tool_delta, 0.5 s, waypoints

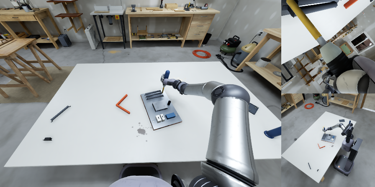R 188 483 578, -2 8 100, -99 15 -4, 0, tips 14 54 99, 17 60 105, 4 31 102, -10 43 100. Base. Head 0 50. Camera 1404, 0 76 65, 100 0 0

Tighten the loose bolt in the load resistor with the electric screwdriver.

R459493496500500500500t502513493i500492498m500498499r500501500
